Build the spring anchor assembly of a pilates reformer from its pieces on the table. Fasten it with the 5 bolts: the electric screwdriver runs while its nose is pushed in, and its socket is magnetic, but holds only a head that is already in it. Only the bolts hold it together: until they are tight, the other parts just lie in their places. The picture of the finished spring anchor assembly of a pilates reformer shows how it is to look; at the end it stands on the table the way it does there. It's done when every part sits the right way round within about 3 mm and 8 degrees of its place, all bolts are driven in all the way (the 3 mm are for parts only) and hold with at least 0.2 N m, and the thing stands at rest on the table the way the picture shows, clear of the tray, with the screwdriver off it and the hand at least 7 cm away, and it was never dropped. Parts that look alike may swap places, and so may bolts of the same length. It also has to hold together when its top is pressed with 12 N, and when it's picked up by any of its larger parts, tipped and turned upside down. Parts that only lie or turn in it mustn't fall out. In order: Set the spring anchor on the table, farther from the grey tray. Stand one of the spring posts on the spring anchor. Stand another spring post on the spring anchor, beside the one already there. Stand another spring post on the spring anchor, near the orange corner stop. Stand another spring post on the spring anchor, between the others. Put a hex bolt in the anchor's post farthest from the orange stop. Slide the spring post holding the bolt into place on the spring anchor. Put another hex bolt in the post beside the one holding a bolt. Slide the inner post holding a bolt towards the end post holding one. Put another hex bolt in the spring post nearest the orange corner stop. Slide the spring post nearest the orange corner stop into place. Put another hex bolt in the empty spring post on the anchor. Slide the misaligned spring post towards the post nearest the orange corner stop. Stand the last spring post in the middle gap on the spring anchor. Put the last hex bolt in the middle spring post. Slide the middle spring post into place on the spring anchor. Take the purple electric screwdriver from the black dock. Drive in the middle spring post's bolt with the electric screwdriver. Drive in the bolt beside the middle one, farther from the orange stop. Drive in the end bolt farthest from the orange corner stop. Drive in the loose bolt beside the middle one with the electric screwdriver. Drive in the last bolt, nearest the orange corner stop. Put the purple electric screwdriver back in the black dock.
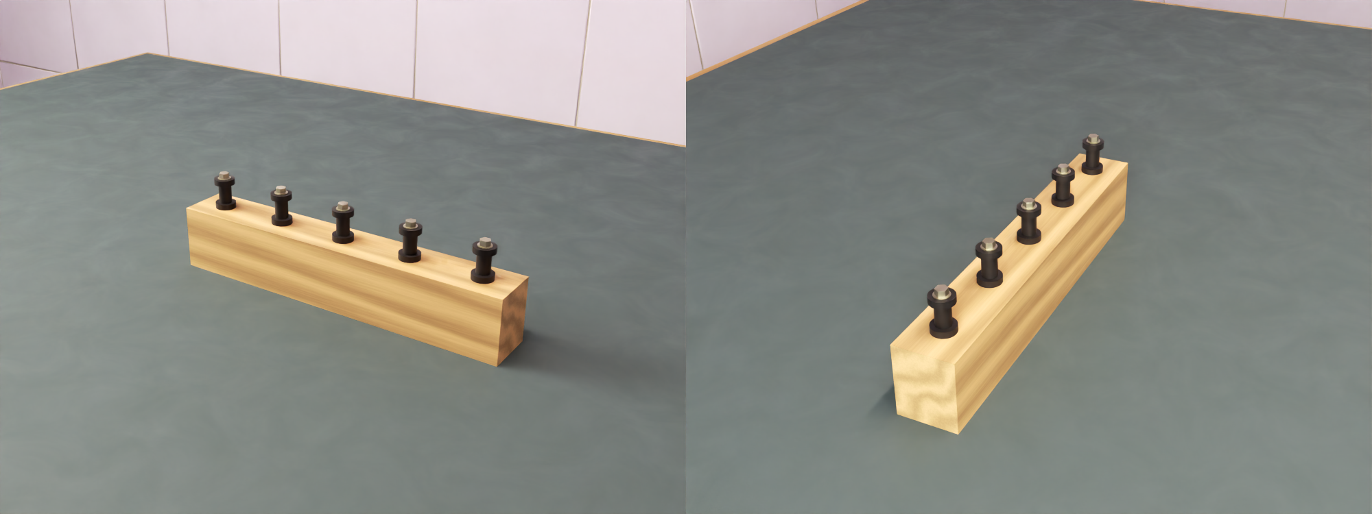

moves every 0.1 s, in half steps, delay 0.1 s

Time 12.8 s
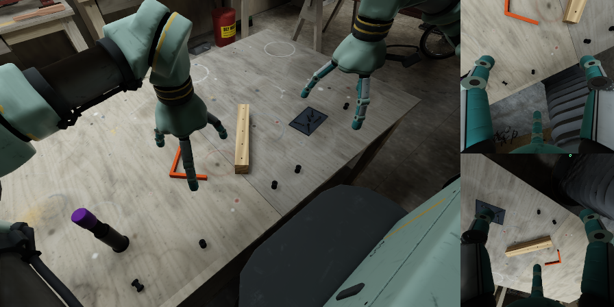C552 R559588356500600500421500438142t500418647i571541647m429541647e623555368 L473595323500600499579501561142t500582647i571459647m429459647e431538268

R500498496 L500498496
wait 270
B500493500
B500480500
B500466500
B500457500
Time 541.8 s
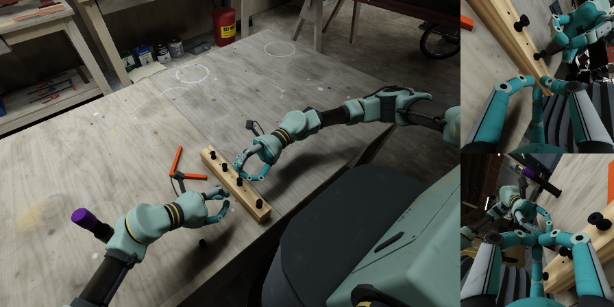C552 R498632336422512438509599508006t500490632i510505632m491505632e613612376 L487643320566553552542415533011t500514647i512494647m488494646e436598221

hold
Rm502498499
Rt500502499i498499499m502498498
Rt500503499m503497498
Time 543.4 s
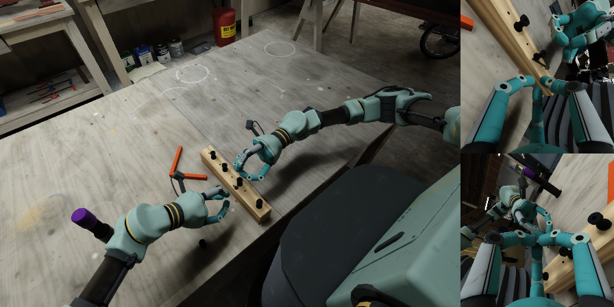C552 R498632336422512438509599508004t500490631i509505632m492505632e613612376 L487643320566553552542415533011t500514647i512494647m488494646e436598221

Rm499501501
hold
hold
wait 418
R506500500502500498500t500497500i503502500m497502500 L504494500496498502500t500501500i501499500m499499500
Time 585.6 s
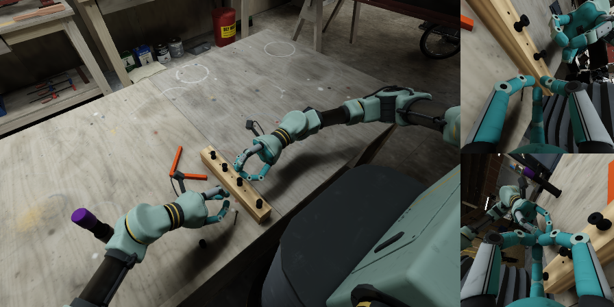C552 R498632336422512438509599508005t500489632i509505633m491505633e613612376 L487643320566553552542415533011t500514647i512494647m488494646e436598221

R514504506506500494500 L506492500490496502500
R534512513513500484500 L508488502478490505500
R557522522523500471500 L514484500462482507500
R577532529531500461500e530382549 L518478499448474512500
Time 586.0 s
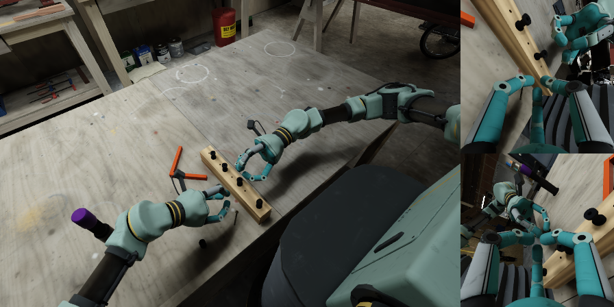C552 R501635337424521439516598513012t500486632i512507633m488507633e615607379 L488642320563559550542419542014t500515647i513493647m487493646e434595223

R587540539535500457500 L520474499437464516500
R583538539533500459500 L520472499433456520500
R569532534527500467500 L520470501431450524500
R547520522519500475500 L520470501433444528500
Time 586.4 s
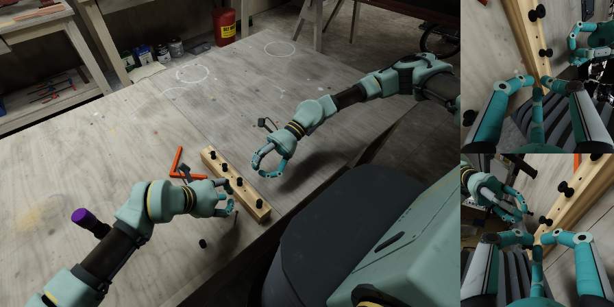C552 R512641342430543444534590527012t500486632i512507633m488507633e619592384 L490640320551577539539439569014t500515647i513493647m487493646e432588231

R526510513 L520470501435442530500
L522472501439440532500
R506500502 L524470501443438536500
L524472501447438538500
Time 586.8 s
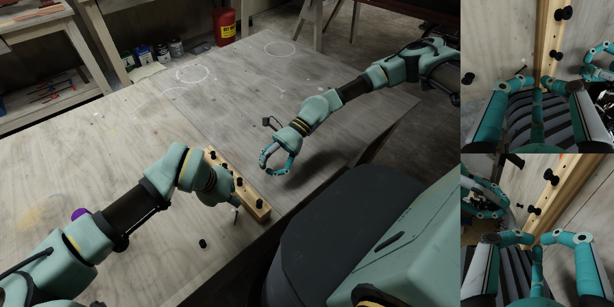C552 R517643344433552447541585532012t500486632i512507633m488507633e620583386 L492637320528593522521472594014t500515647i513493647m487493646e432579249

L524474501455442538500
L520478499463450533500
L516484499473462527500
L510488498483474519500
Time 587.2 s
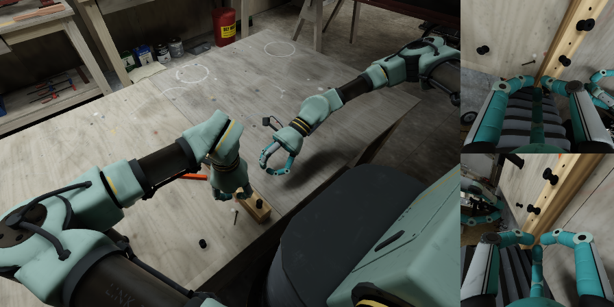C552 R517643345434553447541585532012t500486632i512507633m488507633e620583386 L495633320504600503493498600014t500515647i513493647m487493646e439569272

hold
hold
hold
hold
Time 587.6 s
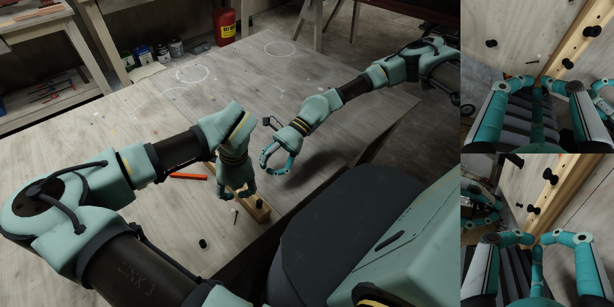C552 R517643345434553447541585533012t500486632i512507633m488507633e620583386 L496632319500600499487501599014t500515647i513493647m487493646e441567276

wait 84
Lt500501500i501499500
Lt500512504i510494504m490494504
Lt500534507i529483507m471483507
Lt500550504i547473503m453473503
Lt500552497i548472496m452472497
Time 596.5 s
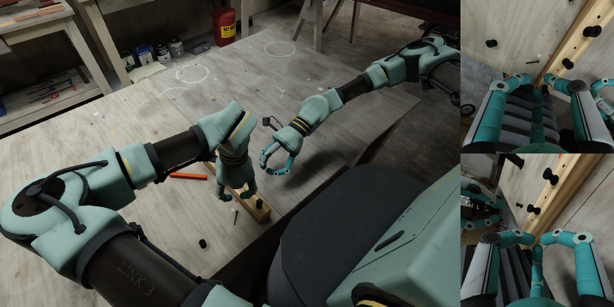C552 R517643345434553447541585533012t500486632i512507633m488507633e620583386 L496632319500600499487501599037t500527651i522487651m478487650e441567276

Lt500535493i534481493m466480493
Lt500520494i517490494
Lt500509497
Lm498499499
